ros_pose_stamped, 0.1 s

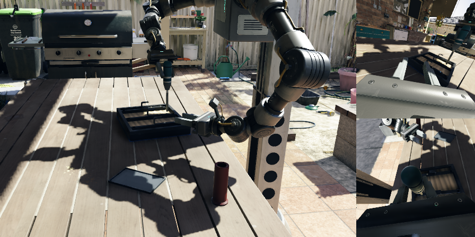R 353 25 221, -26 72 -64, 94 34 0, 36. L 312 323 131, 81 -58 -2, -58 -81 1, 40. Base. Camera 407 1458 543, -7 -94 -34, -100 7 2
right_pose: {position: {x: 0.3527, y: 0.0250, z: 0.2210}, orientation: {x: -0.522, y: -0.740, z: -0.245, w: 0.347}}
right_gripper: {position: 0.0362}
left_pose: {position: {x: 0.3122, y: 0.3227, z: 0.1314}, orientation: {x: 0.681, y: -0.216, z: 0.666, w: 0.216}}
left_gripper: {position: 0.0405}
base: {forward: 0.0000, left: 0.0000, turn_left: 0.000}

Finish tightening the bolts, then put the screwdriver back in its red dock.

right_pose: {position: {x: 0.3531, y: 0.0251, z: 0.2217}, orientation: {x: -0.521, y: -0.740, z: -0.245, w: 0.348}}
right_gripper: {position: 0.0265}
left_pose: {position: {x: 0.3123, y: 0.3228, z: 0.1312}, orientation: {x: 0.681, y: -0.217, z: 0.666, w: 0.216}}
base: {forward: 0.0000, left: 0.0001, turn_left: 0.000}
